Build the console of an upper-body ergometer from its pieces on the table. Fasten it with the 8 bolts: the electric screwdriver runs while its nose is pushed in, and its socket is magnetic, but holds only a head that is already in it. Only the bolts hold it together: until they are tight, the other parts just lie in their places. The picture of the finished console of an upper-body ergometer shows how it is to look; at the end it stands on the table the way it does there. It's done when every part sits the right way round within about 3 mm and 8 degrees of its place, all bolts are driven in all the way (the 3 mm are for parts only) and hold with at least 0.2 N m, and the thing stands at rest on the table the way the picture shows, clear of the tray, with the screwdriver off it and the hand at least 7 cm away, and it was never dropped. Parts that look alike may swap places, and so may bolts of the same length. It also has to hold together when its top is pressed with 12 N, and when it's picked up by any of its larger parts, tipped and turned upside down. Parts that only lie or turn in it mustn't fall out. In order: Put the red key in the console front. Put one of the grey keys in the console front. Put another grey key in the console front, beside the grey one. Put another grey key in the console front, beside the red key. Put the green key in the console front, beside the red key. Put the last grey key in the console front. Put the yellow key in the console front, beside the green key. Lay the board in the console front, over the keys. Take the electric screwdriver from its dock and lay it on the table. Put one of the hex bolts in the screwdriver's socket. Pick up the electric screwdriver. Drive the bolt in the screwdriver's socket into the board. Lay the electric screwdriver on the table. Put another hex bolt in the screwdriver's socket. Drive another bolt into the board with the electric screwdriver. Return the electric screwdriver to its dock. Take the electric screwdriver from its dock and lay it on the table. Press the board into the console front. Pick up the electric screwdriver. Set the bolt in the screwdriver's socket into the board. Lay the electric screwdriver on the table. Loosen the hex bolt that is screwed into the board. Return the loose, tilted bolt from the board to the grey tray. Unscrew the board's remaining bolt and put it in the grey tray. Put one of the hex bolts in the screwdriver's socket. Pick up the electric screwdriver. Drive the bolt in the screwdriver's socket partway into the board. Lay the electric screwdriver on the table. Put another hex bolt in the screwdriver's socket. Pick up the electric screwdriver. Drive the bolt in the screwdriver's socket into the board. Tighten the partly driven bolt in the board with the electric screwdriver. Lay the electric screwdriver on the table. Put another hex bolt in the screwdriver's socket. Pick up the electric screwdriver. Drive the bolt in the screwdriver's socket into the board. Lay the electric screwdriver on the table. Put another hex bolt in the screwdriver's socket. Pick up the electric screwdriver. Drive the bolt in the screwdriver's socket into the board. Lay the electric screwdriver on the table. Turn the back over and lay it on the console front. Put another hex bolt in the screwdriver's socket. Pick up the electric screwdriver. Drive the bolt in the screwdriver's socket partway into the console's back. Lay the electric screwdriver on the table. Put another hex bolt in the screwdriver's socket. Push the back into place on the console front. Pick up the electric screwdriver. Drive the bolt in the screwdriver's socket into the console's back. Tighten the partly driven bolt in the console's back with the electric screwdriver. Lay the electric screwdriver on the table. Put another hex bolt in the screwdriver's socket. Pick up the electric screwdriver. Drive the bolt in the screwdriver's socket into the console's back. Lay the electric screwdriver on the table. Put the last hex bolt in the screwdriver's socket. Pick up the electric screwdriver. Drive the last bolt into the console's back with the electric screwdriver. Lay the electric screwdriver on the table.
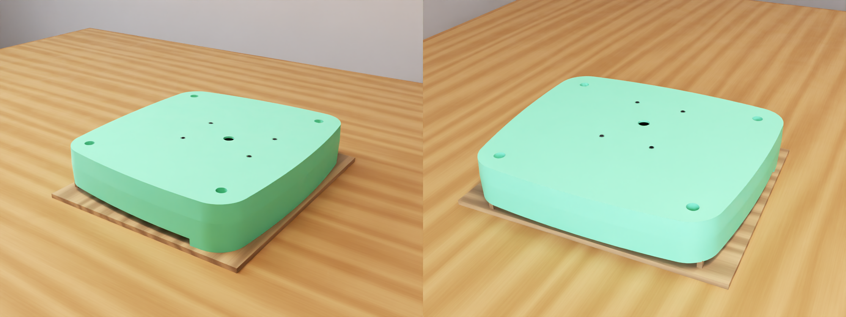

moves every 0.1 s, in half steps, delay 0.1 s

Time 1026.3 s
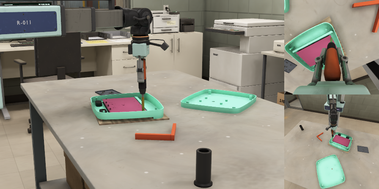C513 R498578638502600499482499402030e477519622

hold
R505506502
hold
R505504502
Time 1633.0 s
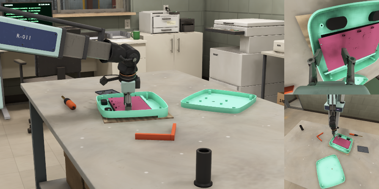C513 R482609643495594533488467594059e466547611

hold
hold
hold
hold
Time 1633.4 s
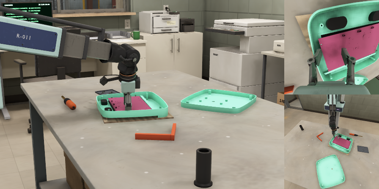C513 R482609643495594533488467594059e466547611

hold
hold
hold
hold
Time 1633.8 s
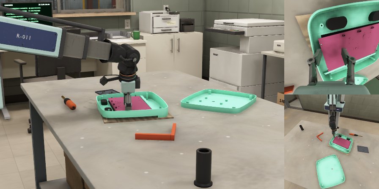C513 R482609643495594533488467594059e466547611

hold
hold
hold
hold
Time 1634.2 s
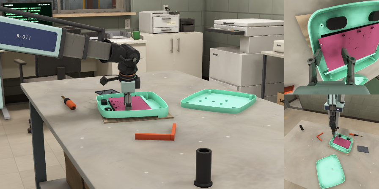C513 R482609643495594533488467594059e466547611

hold
R502504499503500501500
R502504499504500500500
R500502500
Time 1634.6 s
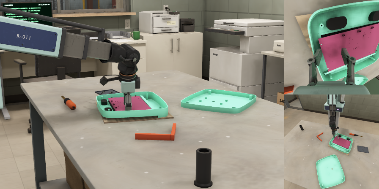C513 R482609643495594533488467594059e466547611

R500502500506500500500
R500500500507500502500
hold
hold
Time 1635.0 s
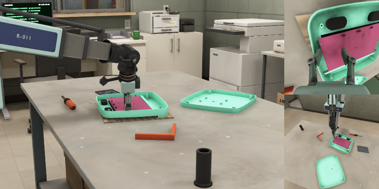C513 R482609643496594535488465593059e466547610

hold
hold
hold
hold
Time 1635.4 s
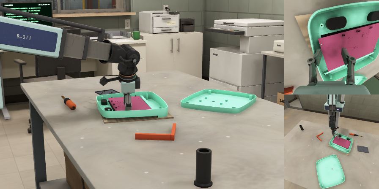C513 R482609643495593536488464593059e466547609

hold
hold
hold
hold
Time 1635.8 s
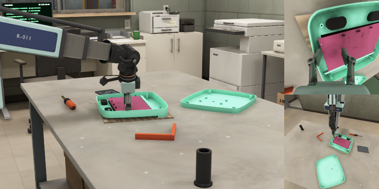C513 R482609643495593536488464593059e466547609

hold
hold
hold
hold
